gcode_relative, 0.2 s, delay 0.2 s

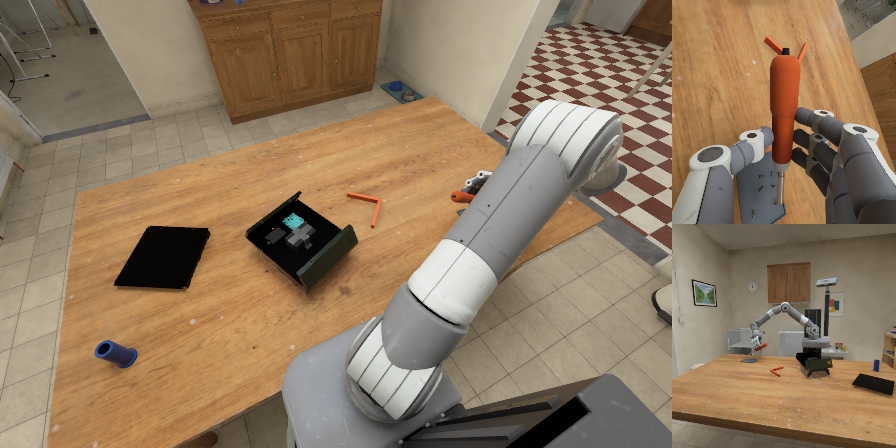R 364 -516 150, 61 38 -69, 79 -32 52, 22, tips 0 -25 175, 30 21 177, 0 21 178, -30 21 178. Base. Camera 8 123 776, 56 -26 -79, -42 -91 0

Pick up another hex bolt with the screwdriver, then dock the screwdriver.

G91 G1 X0.8 Y39.1 Z23.1 A2.6 B-0.2 C3.5 S7.6
